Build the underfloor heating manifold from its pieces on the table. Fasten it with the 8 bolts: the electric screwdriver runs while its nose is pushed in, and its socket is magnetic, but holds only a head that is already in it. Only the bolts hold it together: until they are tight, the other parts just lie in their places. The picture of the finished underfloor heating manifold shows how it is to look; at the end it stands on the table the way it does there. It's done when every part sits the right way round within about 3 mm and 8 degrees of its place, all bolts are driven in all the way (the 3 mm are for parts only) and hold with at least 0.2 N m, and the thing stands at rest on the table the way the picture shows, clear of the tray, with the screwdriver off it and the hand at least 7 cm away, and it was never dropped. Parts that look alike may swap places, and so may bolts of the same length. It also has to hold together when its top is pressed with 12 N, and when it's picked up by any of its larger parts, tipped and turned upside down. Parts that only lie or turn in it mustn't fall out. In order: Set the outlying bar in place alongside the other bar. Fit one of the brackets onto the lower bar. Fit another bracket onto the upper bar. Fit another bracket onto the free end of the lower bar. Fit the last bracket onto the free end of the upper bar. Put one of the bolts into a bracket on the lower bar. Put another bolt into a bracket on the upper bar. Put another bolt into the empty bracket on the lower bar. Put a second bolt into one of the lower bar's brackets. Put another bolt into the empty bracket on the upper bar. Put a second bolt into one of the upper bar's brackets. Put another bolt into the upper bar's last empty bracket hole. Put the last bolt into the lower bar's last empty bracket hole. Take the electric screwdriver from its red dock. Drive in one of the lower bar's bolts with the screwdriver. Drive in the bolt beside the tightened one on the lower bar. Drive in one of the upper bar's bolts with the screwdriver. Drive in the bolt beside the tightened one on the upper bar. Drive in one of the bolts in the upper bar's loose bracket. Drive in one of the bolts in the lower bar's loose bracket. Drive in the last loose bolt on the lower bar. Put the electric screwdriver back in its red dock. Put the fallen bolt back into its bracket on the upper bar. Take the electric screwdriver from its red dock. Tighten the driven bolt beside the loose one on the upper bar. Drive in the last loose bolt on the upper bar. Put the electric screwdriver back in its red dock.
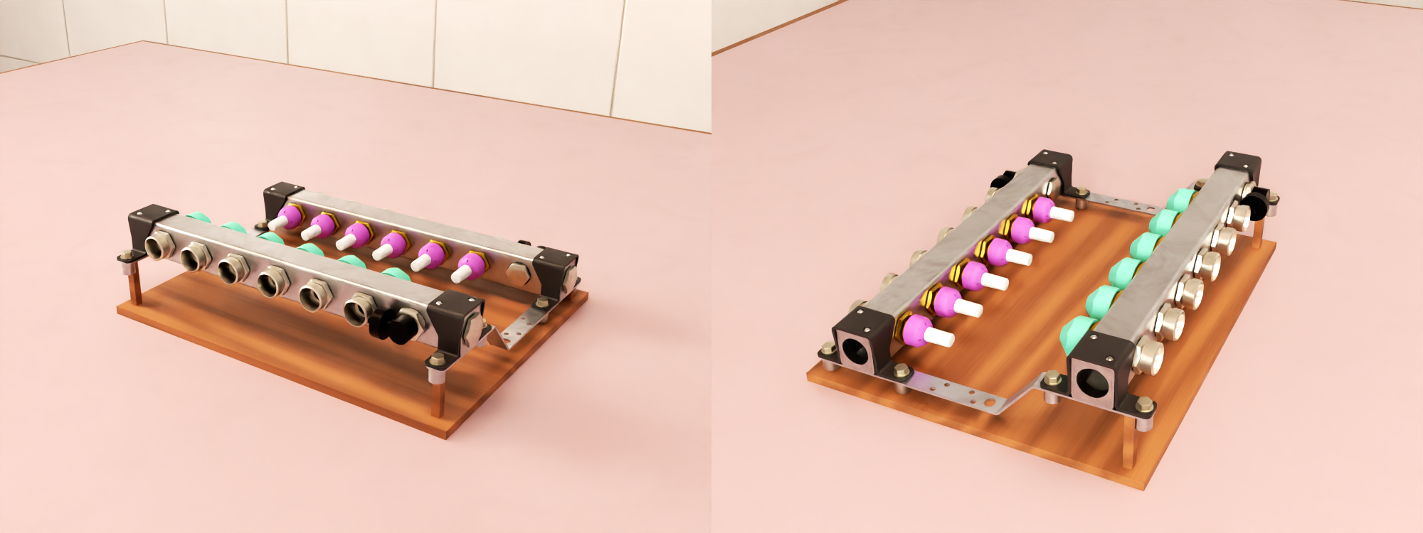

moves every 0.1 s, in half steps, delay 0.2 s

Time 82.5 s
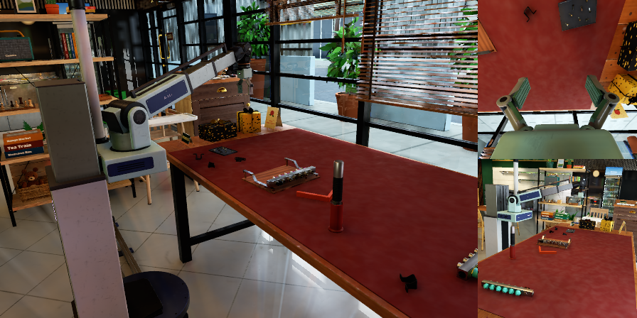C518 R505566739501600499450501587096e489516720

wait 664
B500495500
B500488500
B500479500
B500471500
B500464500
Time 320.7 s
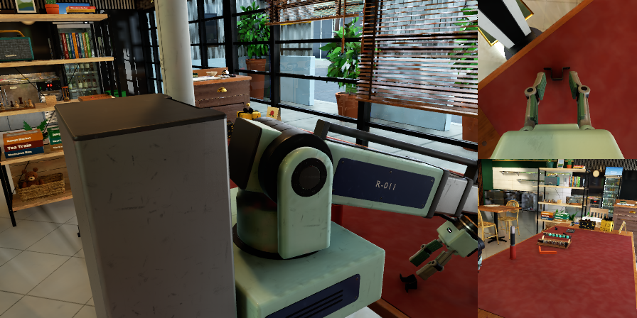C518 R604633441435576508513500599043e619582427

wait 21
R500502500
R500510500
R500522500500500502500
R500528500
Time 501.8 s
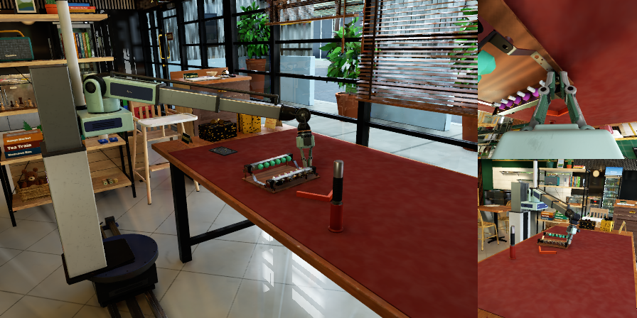C518 R571637643505596472600497509009e545578664

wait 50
R500504500
R500500500502500502500
R500498498
hold
hold
R500500500
R500502500
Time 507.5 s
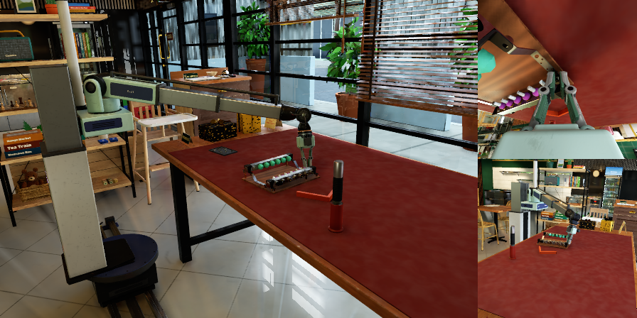C518 R571637643504596473600498509009e545578663

R500504500
hold
R500504500
hold
hold
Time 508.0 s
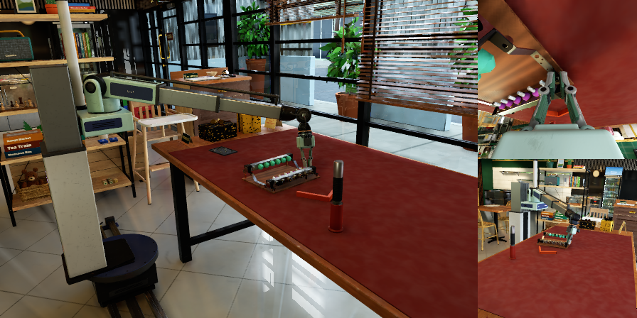C518 R571637643504596473600498509009e545578663

R500502500
hold
hold
hold
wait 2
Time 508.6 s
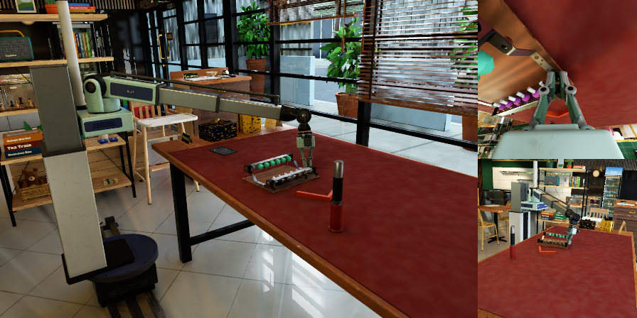C518 R571637643504596473600498509009e545579663

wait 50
R500500500500500500504
hold
hold
hold
hold
hold
hold
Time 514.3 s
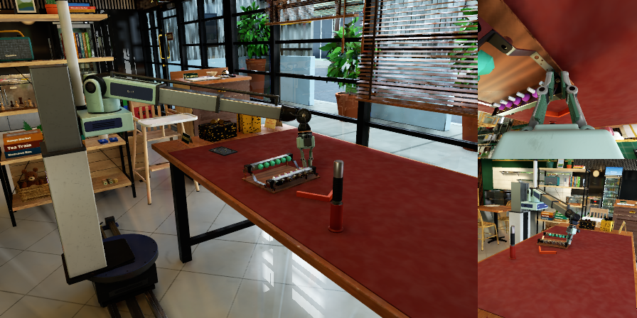C518 R571637643504596473600498509013e545579663

hold
hold
hold
hold
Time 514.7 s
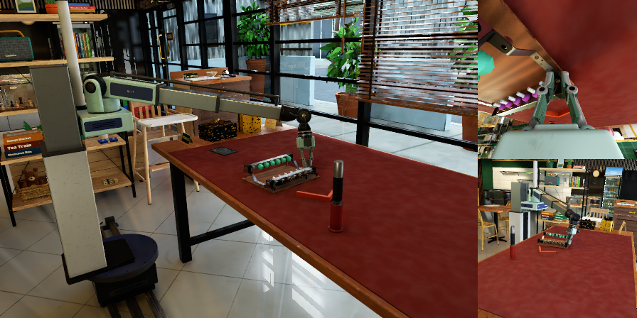C518 R571637643504596473600498509013e545579663

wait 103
R500498500
R502490502
R500478504
R500462506
R497448510
R487434517502498502500
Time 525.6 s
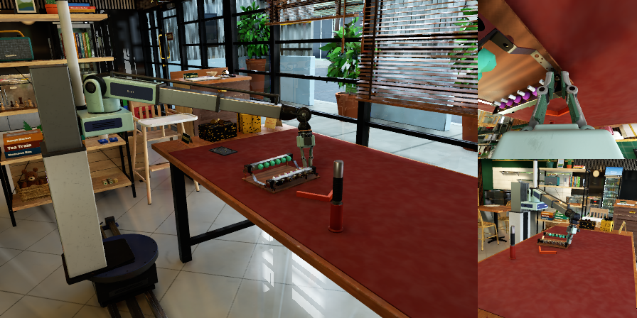C518 R572635643504596473600498509013e545577663

R472426530502496504500
R448428551503490508500
R427436571503486512500
R410450586505478518500
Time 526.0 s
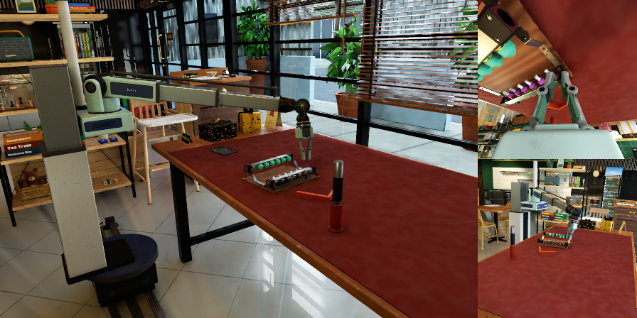C518 R569625646503596473599499511013e544569665

R399466593506472523500
R393480595510468527500
R391486597512466529500
R391490599512466529500
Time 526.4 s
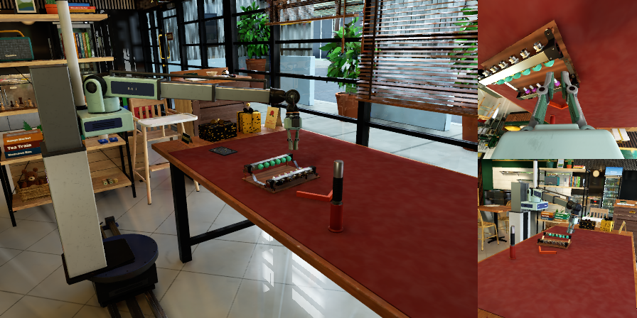C518 R555618660497597476597508522013e534561675

R391492599512466529500
R391494599514466527500
R389496596516466527500
R389496596516466527500
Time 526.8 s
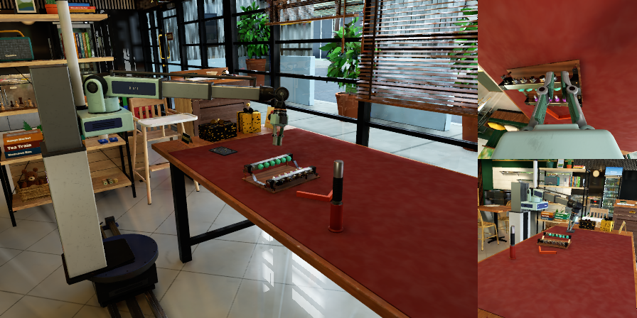C518 R538616675486597480589521541013e522559687

R389498598518466527500
R389500598518466527500
R391500599520466525500
R391500597520466525500
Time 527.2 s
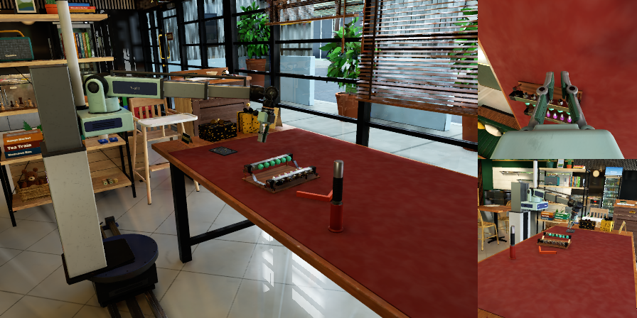C518 R520616691476596485576528559013e511559698

R391502597522468524500
R391504597522468524500
R391506597524468524500
R391508597524468524500
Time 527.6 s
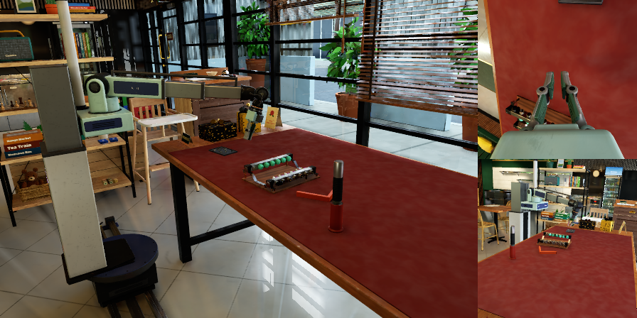C518 R503616706465593490560530574013e500560709

R391512597524468524500
R389516596527468522500
R389520596527470522500
R393526595527472520500
